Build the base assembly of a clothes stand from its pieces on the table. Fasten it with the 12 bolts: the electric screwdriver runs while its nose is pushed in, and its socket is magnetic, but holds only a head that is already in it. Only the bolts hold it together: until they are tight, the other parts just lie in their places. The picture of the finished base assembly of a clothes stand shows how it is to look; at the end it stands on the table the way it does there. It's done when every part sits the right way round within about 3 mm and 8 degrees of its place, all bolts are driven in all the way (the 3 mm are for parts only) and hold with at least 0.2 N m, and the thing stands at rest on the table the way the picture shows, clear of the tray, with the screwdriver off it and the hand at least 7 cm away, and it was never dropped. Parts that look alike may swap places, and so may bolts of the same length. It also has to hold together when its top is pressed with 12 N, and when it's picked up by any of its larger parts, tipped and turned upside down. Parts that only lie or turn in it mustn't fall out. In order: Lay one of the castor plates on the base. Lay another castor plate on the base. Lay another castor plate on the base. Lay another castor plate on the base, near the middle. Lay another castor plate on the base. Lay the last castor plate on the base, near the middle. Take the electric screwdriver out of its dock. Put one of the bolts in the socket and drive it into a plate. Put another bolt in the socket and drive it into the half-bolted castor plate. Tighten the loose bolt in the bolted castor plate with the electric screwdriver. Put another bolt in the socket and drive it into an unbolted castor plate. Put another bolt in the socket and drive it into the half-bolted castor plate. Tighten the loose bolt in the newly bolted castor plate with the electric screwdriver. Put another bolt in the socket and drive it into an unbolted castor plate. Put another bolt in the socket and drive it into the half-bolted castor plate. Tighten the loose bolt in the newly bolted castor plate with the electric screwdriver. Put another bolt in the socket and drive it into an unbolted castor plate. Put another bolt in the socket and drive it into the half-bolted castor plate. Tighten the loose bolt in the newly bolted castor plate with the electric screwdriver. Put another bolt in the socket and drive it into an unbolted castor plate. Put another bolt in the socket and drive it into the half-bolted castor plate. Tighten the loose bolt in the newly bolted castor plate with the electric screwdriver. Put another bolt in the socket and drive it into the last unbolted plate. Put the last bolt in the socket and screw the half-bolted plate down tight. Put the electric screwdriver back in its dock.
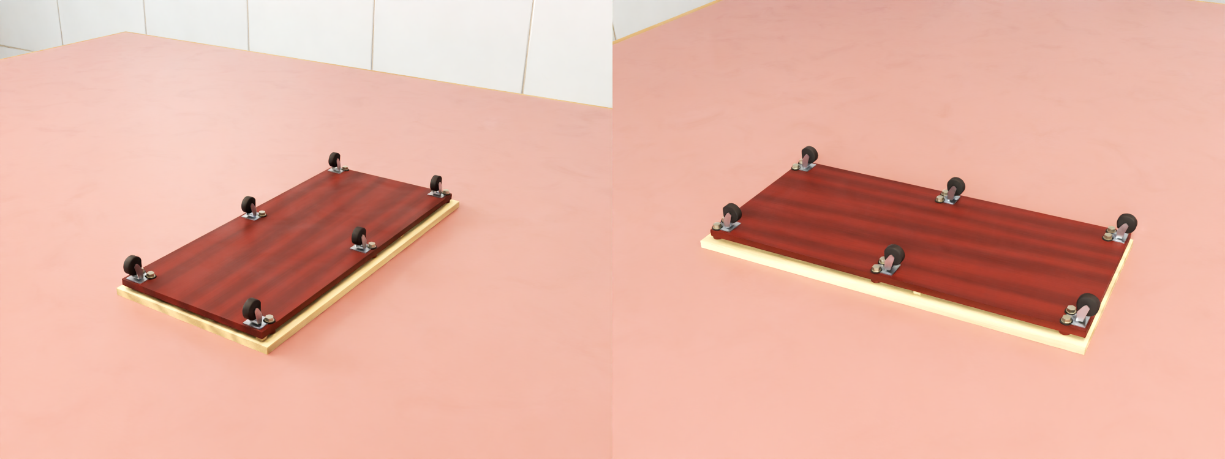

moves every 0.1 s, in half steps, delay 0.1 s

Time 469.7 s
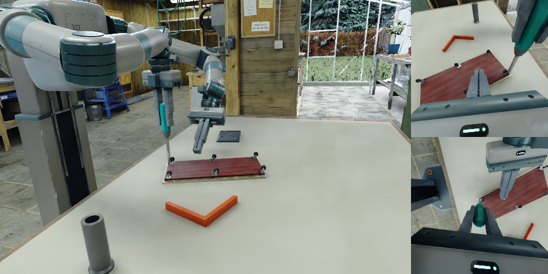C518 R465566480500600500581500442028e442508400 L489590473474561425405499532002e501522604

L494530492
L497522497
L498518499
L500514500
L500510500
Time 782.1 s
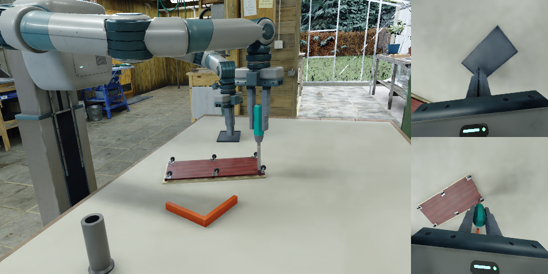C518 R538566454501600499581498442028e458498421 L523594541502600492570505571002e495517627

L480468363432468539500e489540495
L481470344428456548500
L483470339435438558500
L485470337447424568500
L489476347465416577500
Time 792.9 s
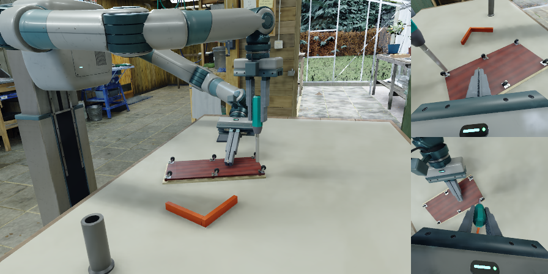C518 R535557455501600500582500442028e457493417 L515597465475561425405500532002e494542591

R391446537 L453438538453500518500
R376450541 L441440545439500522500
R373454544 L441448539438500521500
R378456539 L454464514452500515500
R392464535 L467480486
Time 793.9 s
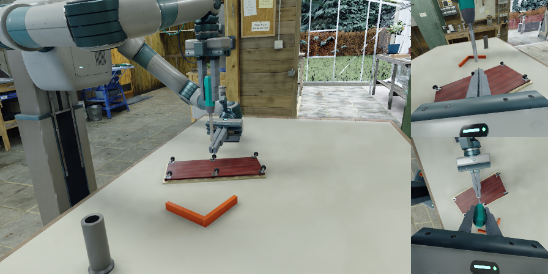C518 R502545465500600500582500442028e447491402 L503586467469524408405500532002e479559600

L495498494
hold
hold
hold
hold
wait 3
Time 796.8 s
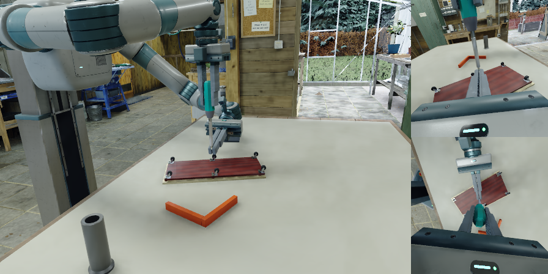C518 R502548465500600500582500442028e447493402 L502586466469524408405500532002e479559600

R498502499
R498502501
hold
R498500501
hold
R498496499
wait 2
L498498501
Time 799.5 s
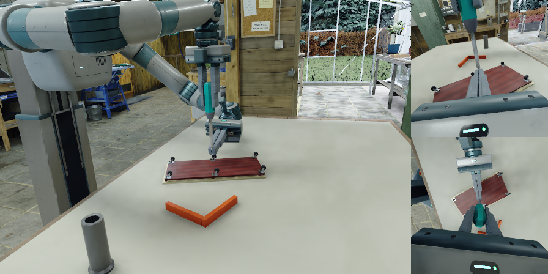C518 R502549466500600500587500450028e447493403 L502586466469525408405500532002e479559600

R496496499501358498500
R496496499500350500500
R498496501500354500500
R498496501500422500500
R497496503500512500500
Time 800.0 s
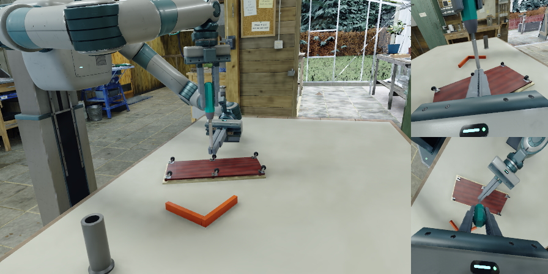C518 R502549466500600501595500532028e447492402 L502586466469524408405500532001e479559600

R496498501500590500500
R494498498500630500500
R497498497500646500500
R501498496500652500500
R502498499500654500500
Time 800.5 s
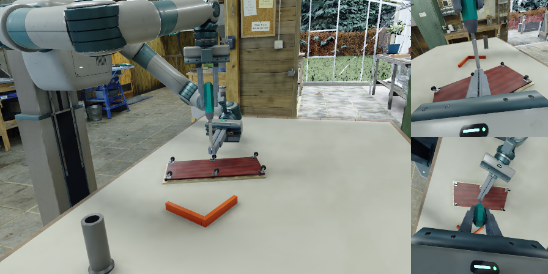C518 R502549466500600500598500480028e447493402 L502586466469524408405500532001e479559600

R501498502500654500500
R499498504498654499500
R496498501498648499500
R496498501500580500500
R496498499500488500500
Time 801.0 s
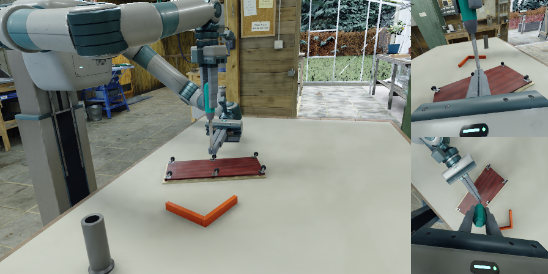C518 R502550466500600500534500406028e447495403 L502586466469525408405500532001e479559600

R496496499500410500500
R498496501500372500500
R498496501500390500500
hold
hold
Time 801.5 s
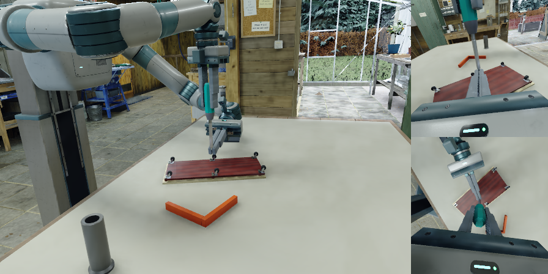C518 R502550465500600500573500432028e447494403 L502586466469524408405500532001e479559600

hold
R498496501500496500500
hold
hold
hold
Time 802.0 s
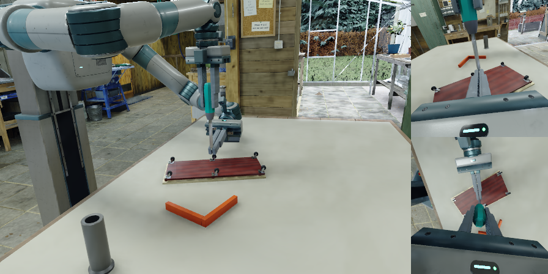C518 R502550466500600500582500442028e447494403 L502586466469524408405500532002e479559600

hold
hold
L498498499500500500514
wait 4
L500496508
R498494499 L505492520
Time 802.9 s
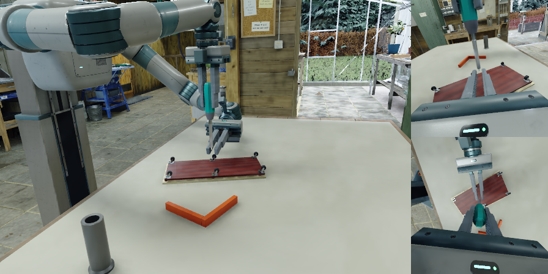C518 R502550466500600500582500442028e447494403 L502586466469524408405500532016e479559600

L507490531
R498492499 L510488536
L507490531
hold
hold
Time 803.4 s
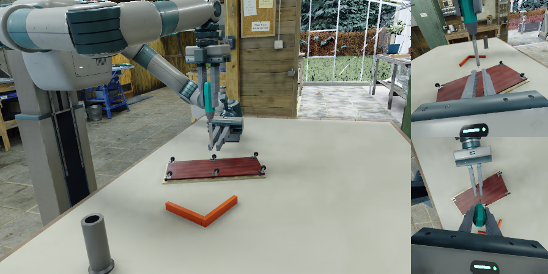C518 R502549466500600500582500442028e447494403 L504584472469524408405500532016e479558605

hold
hold
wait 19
L500496506502500499503
L506492521
L514488544509500496492
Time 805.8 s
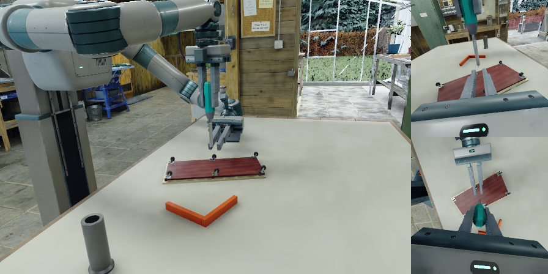C518 R502549465500600500582500442028e447494403 L504584473469525408405500532019e479558605

L525482572519500493500
R505496497 L530478596530500490500
R522498488 L534474612537500488497
R548502477 L534474618541500487489
R578510460 L535470615542500485500e537398573
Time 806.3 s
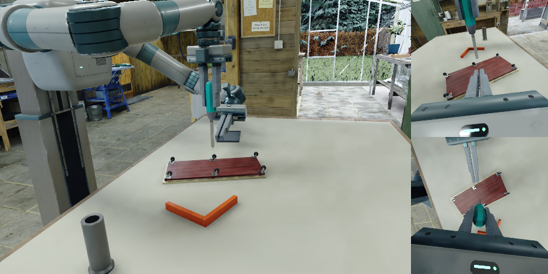C518 R505549464500600500582500442028e448493403 L510580491471543415405500532000e484545620

R602516451 L534472604537500486500
R616516444 L530476584530502490500
R621514444 L524482561521502494500
R620512447 L513488535514502496500
R604516458
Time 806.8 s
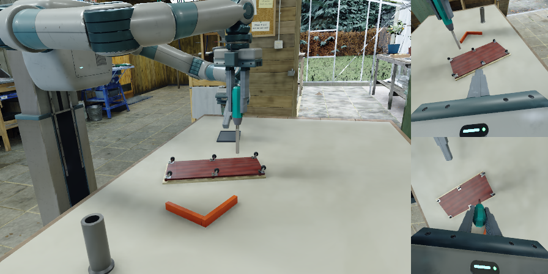C518 R527553454499600501582501442028e454493412 L516576506474561425405500532000e488531629

R574524469 L498496506
R545532482
R521532492 L498498501
R507526498
R502520499
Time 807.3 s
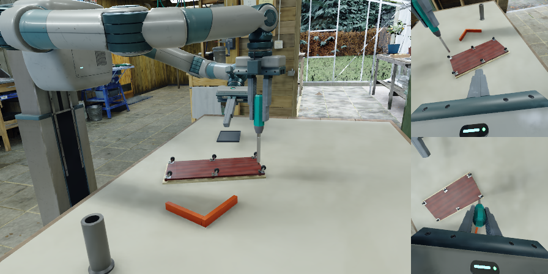C518 R538559451500600500582500442028e458495420 L516576507474562426405500532000e489530629

R500516500
R498514499
R498510501
R498508499
R500508500
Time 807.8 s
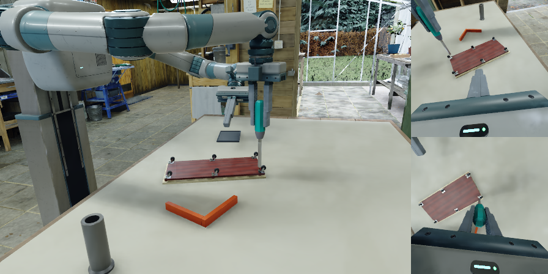C518 R538562451500600500582500442028e458496420 L517576507474562426405500532000e489530629

R500506500
R500506500
R498504501
R498504501
R496502501
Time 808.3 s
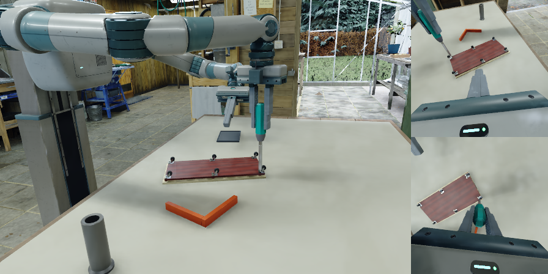C518 R538564451500600500582500442028e459497421 L516576507474562426405500532000e489530629

R494502500
R494502500
R496502499
hold
hold
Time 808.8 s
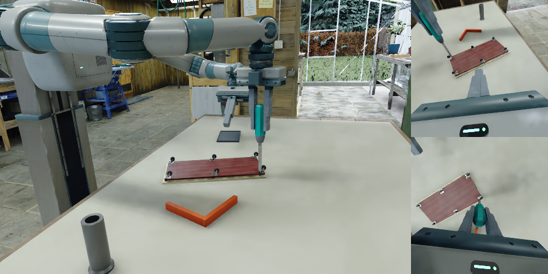C518 R538565451500600500582500442028e458498421 L516576507474562426405500532000e489530629

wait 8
R496496499
hold
hold
R496498499
hold
R496502499
R494502498
R494502500
hold
R495502496
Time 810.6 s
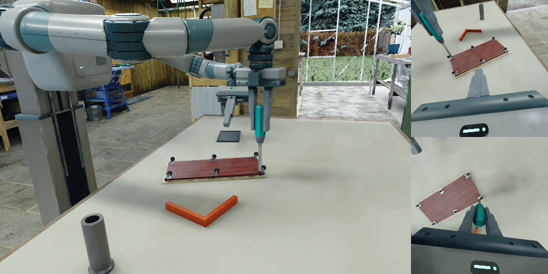C518 R538565451501600500582499442028e458498420 L516576507474562426405500532000e489530629

R497502495
R501502496
R500502500500500500500
R499502504
hold
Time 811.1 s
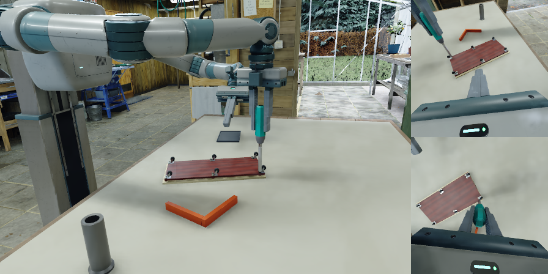C518 R538566451500600500582500442028e458498421 L516576507474562426405500532000e489530629

R493502502
hold
R494500498
R497500497
hold
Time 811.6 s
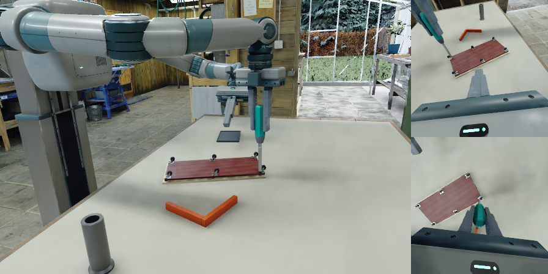C518 R538565451501600500582499442028e458498420 L516576507474562426405500532000e489530629

hold
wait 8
R498498499
R498496499
hold
hold
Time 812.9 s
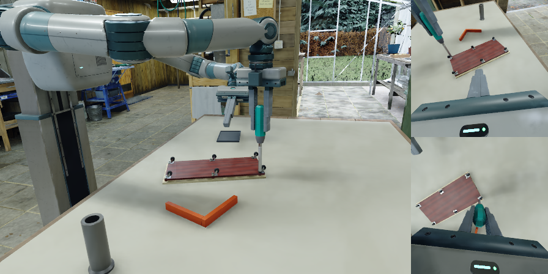C518 R538565451500600500582500442028e458498421 L516576507474562426405500532000e489530629

R496498499
R496500499
R499502498
R499502496
R501502498
R500502500
R498502501
